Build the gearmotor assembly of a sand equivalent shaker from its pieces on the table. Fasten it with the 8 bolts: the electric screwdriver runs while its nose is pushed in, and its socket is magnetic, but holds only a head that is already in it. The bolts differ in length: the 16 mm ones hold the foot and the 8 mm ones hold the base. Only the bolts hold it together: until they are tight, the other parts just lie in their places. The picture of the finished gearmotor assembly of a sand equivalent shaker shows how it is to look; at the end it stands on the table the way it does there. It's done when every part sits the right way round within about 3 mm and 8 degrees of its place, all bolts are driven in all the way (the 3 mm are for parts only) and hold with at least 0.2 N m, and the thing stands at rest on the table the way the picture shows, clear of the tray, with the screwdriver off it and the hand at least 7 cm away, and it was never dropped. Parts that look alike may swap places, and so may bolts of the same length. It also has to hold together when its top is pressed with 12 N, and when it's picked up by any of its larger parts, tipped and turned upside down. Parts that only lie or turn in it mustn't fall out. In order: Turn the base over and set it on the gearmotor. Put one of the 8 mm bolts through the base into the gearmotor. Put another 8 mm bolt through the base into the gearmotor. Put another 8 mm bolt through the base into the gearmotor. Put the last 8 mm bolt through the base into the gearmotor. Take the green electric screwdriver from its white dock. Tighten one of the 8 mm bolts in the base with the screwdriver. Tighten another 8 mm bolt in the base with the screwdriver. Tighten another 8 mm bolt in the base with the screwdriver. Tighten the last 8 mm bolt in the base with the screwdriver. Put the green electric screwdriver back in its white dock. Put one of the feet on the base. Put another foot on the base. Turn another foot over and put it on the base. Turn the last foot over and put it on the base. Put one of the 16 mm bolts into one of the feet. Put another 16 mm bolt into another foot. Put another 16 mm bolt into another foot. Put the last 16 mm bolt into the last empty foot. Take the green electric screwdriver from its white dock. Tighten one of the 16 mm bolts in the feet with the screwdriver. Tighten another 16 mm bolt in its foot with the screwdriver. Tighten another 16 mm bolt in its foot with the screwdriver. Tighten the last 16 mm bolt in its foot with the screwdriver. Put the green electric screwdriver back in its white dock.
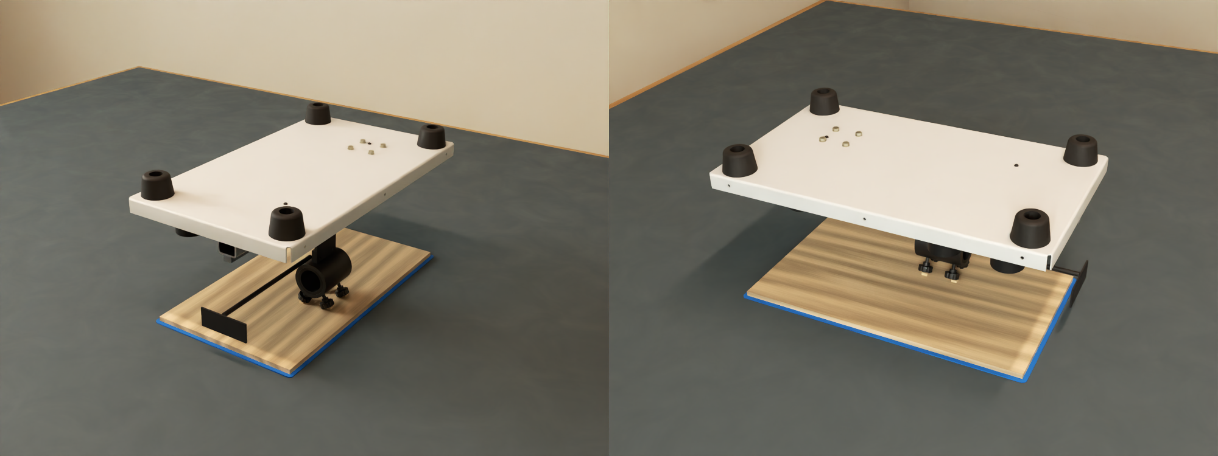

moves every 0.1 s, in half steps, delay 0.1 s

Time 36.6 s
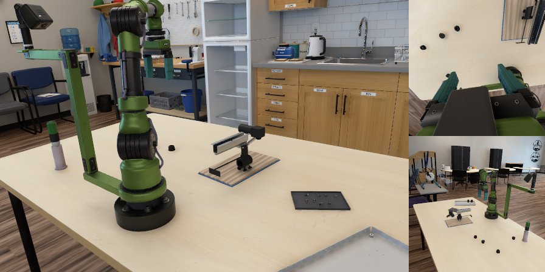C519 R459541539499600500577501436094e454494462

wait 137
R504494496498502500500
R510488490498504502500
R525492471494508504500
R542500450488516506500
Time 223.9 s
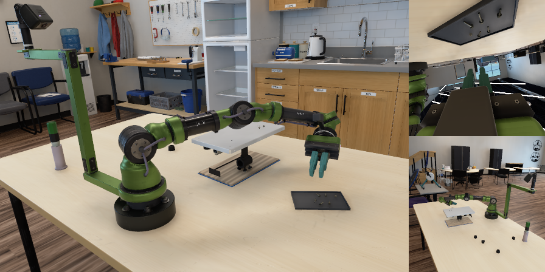C519 R575602453459543420589500455014e524562480

R493500486510502502505
R494522488514502497500
R496544492518502493511e505468472
R502558504520502487500
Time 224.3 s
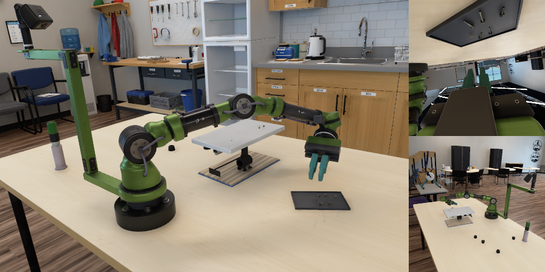C519 R574606451459551425588503454025e524555476

R506558512515502485500
R504546512512502490500
R504532506508500494500
R502522502
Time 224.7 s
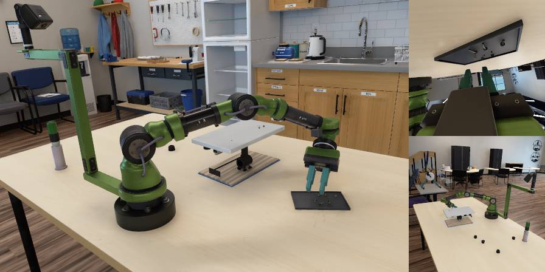C519 R575616453462561430588501453025e525554473

R500514500500500498506
hold
hold
R500500500500500500496
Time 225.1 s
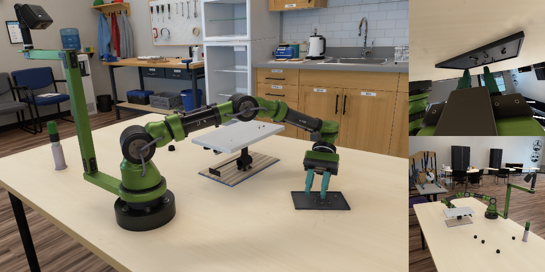C519 R575618453463561430588500453031e526555473

hold
hold
R500500500500500500507
hold
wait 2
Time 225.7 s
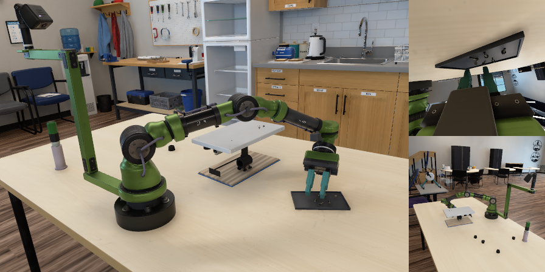C519 R575618453463561430588500453028e526555473

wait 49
R500498500500500500497
hold
R500500500
hold
hold
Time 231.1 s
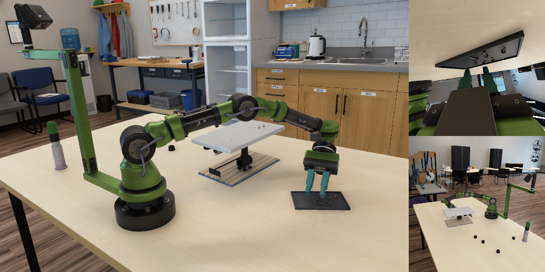C519 R575618453463561430588500453025e526555473

R500500500500500500497
hold
R500500500500500500497
hold
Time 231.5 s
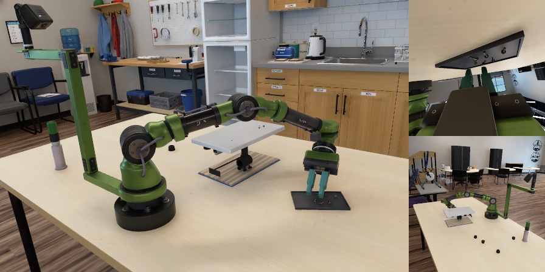C519 R575618453463561430588500453019e526555473

R500500500500500500497
hold
R500500500500500500497
hold
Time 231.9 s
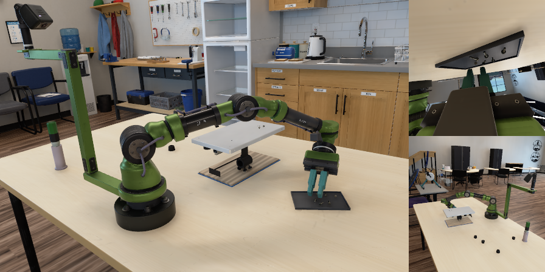C519 R575618453463561430588500453013e526555473

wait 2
R502506500
R502510502502498500500
R502510500502498500503
R500510500
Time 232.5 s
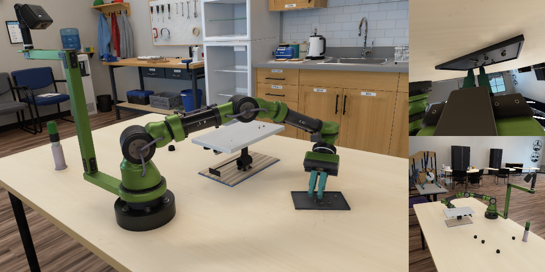C519 R575620453463562430588500453013e526556473

R500508500
R500506500500500500497
R500506500
hold
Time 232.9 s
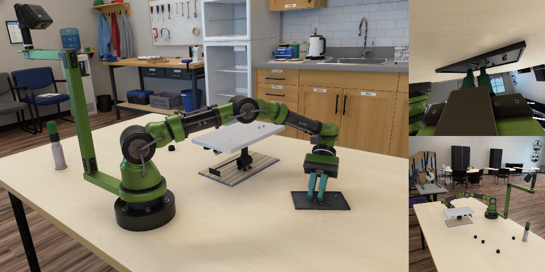C519 R575621453463562431588500453016e526557473

R500502500
R500500500500500500497
hold
R500500500500500500497
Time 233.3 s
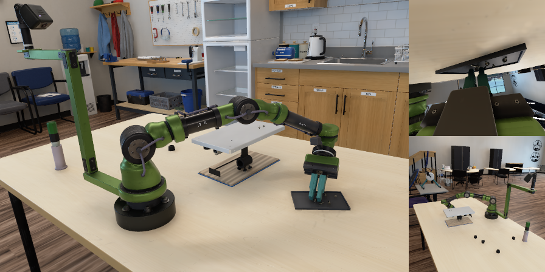C519 R575622453463562431588500453010e526557473

hold
hold
hold
R500500500500500500497
hold
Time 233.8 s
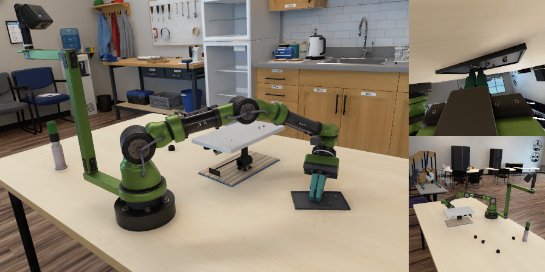C519 R575622453463562431588500453006e526557473

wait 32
R500498500
R500490500
R498476502500502500500
R486460509502510494500
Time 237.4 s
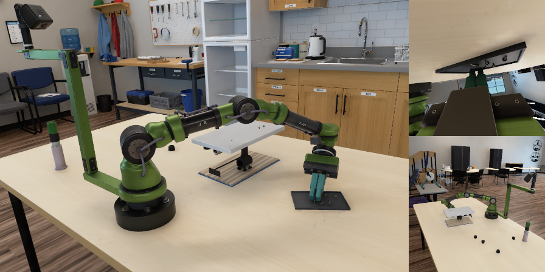C519 R575620453463562431588500453006e526555473

R473448517506522488500
R457448526509534484500e483422475
R447452532511544482500
R441456534509548484500
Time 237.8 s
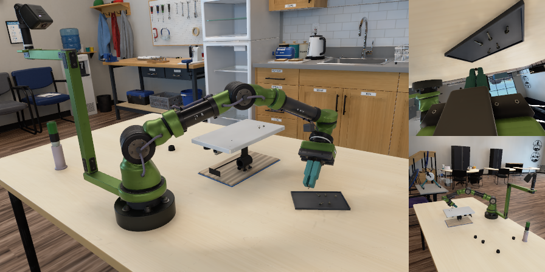C519 R568609458457569442577495437006e522539469

R441460536509550486500
R439462538510552490500
R440460542510552494500
R440458544510552498500
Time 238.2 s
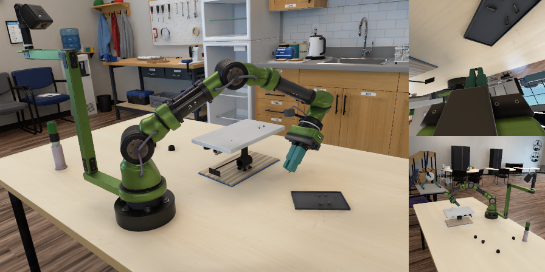C519 R555600465447577465548493412006e515525463

R438456546510552500500
R438456546508552504500
R438456548508552508500
R438456548508552510500
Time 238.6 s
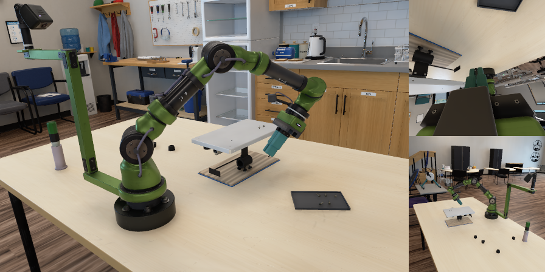C519 R541590475438578493511499401006e506514458

R438460548506552510500
R438464548506550512500
R440468550506550512500
R442474550504552512500
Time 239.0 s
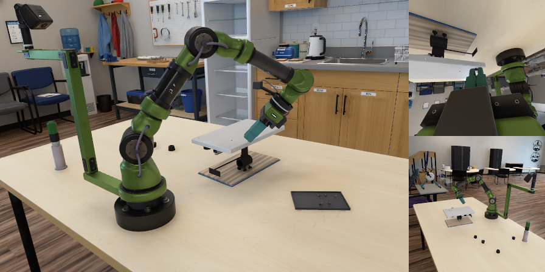C519 R527582486435573521472504404006e494505456

R444482550504552512500
R444492550504550512500
R448502546504548510500
R455516538502542508500
